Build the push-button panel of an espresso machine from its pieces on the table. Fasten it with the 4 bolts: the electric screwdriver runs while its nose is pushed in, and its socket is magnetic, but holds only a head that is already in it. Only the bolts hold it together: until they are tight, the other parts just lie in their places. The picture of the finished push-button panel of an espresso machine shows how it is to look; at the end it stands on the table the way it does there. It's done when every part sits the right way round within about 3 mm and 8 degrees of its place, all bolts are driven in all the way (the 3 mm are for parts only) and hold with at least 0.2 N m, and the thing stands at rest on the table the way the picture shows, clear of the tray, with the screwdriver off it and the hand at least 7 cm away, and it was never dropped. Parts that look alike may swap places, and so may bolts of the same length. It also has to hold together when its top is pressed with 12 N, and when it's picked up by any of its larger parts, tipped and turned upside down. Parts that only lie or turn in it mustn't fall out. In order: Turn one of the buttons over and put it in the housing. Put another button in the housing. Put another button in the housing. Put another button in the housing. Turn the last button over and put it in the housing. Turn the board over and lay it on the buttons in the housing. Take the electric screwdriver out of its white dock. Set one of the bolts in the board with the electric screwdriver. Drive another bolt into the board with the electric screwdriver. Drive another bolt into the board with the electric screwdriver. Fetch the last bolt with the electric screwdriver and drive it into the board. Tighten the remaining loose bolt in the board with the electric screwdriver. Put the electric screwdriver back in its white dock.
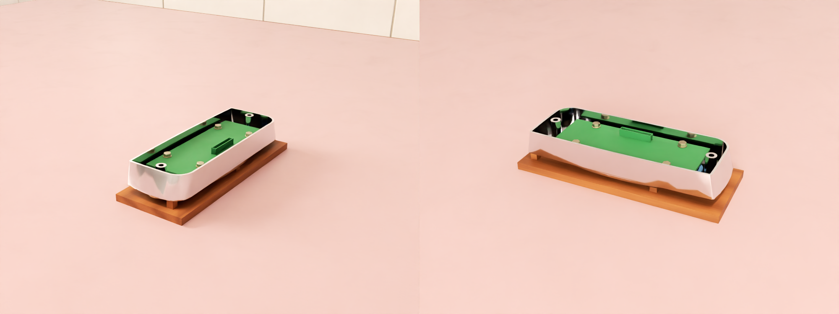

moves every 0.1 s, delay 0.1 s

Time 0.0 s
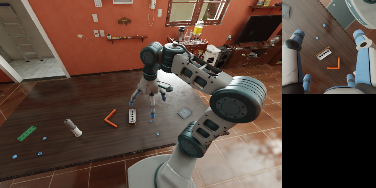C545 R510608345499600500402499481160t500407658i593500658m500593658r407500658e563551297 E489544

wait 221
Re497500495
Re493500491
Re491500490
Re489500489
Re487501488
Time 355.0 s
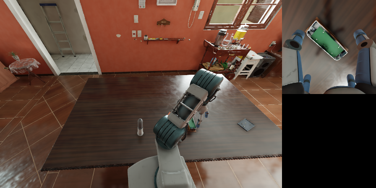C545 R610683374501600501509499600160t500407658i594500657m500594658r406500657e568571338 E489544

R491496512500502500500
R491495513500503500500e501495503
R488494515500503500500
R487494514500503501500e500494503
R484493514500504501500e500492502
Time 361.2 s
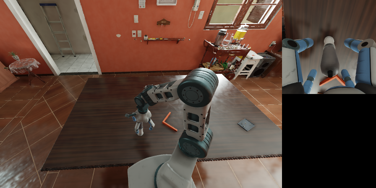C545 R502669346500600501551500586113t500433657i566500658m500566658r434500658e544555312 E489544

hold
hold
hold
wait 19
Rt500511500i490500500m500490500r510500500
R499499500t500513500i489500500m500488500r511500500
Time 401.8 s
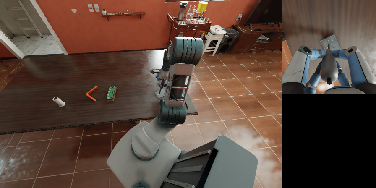C553 R544661397499600502566499575028t500476657i524500657m500523657r477500657e539554336 E452553

Ri458509468m497459471r542510469
Ri458509468m497459471r542510469
Ri458509468m497459471r542510470
Ri458509468m497459471r542510470
Ri458509468m497459472r542510470
Ri458509468m497459471r542510469
Ri458509468m497459471r542510469
Ri458509468m497459471r542510470
Ri458509468m497459472r542510470
Ri458509468m497459472r542510470
Ri458509468m497459471r542510469
Ri458509468m497459471r542510469
Ri458509468m497459471r542510470
Ri458509468m497459472r542510470
Ri458509468m497459472r542510470
Ri458509468m497459471r542510469
Ri458509468m497459471r542510469
Ri458509468m497459471r542510470
Ri458509468m497459472r542510470
Ri458509468m497459472r542510470
Ri458509468m497459471r542510469
Ri458509468m497459471r542510469
Ri458509468m497459471r542510469
Ri458509468m497459472r542510470
Ri458509468m497459472r542510470
Ri458509468m497459471r542510469
Rt499521489i458509468m497459471r542510469
Ri458509468m497459471r542511469
Ri458509468m497459471r542511470
Ri458509468m497459471r541511470
Ri458509468m497459471r542511470
Ri458509468m497459471r542511469
R496502499i458509468m497459471r542511469
R493506499500500499500i458509469m497459472r542511470
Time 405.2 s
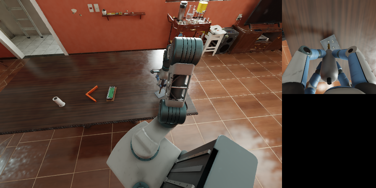C553 R544661397499600502566499575028t500476657i524500657m500523657r477500657e539554336 E452553

R493507500i458509468m497459471r541511470
R496507501i458509468m497459471r542511470
R499505500i458509468m497459471r542511469
R500504500i458509468m497459471r542511469
R500502500i458509469m497459472r542511470
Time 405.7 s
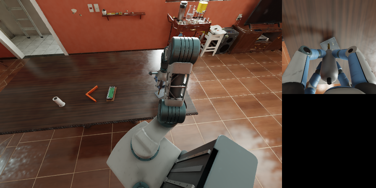C553 R542665397499600502566499575028t500476657i524500657m500523657r477500657e538555338 E452553

R500501500500501500500i458509469m497459472r541511470
R499501500500509500500i458509468m497459471r541511470
R497501501500518500500i458509469m497460472r541511470
R495501502500525500500i458509468m497460472r541511470e499501502
R494501503500529500500t499522489i458509469m497460472r541511471
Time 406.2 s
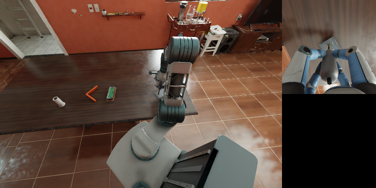C553 R541665397500600502575499566028t500476657i524500657m500523657r477500657e537555339 E452553

R495501503500532500500t499522489i458509469m497460472r540511472
R495501504500532500500t499522489i458509469m497460472r540511472
R495501503500528500500t499522489i458509468m497460472r540511471
R496501502501522501500t499522489i458509468m497460472r541511471
R496501500501513501500i458509468m497460472r541511470
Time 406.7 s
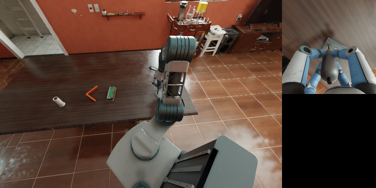C553 R539666399501600502598499518028t500476657i524500657m500523657r477500657e535555341 E452553

R495500499500505500500i458509468m497460472r540511471
R494501498i458509468m497461473r540511471
R494501498i458509468m497460472r541511470
R496500498i458509469m497461474r541511470
Ri458509469m497461474r541511471
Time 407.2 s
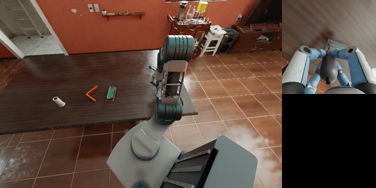C553 R537666398501600503600499506028t500476657i524500657m500523657r477500657e534555341 E452553

R499499500t499522488i458509468m497461473r541511470
R500499500t499522488i458509468m497461473r541511470
R500497500i458509469m497460473r541511470
R501495499t499522489i458509469m497461473r541511471
R505491496t499522489i458509469m497460472r541511471
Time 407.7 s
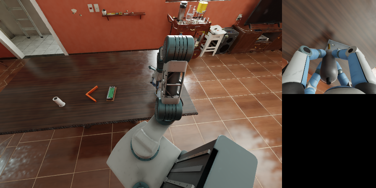C553 R536665398501600502600499507028t500476657i524500657m500523657r477500657e534554340 E452553

R508488493t499522489i458509469m497459472r541511471
R507491495t499522489i458509469m497460472r541511471
R503496498t499522488i458509468m497460472r541511470
Rt499522488i458509468m497460472r541511470
Ri458509468m497460472r541511470
